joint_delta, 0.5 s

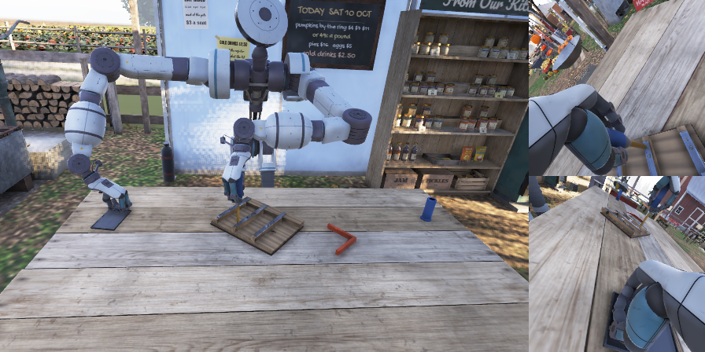R joints -41 108 5 84 -7 47 55, 469 -605 4, -4 6 -100, 31 95 4, 0, tips 24 50 133, 28 66 135, 9 55 83. L joints 96 22 -91 112 43 -85 63, 623 -100 169, -3 21 -98, -91 41 11, 21, tips 21 -31 153, 34 -74 154, 8 -72 154. Torso joints 491. Base. Camera 1658 -118 750, -90 10 -43, 9 100 5

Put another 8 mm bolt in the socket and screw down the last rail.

R506499495502498500501500t501503499i500498500m500500500 L500500500500501499500485t502474492i498513495m500510496 B500500500
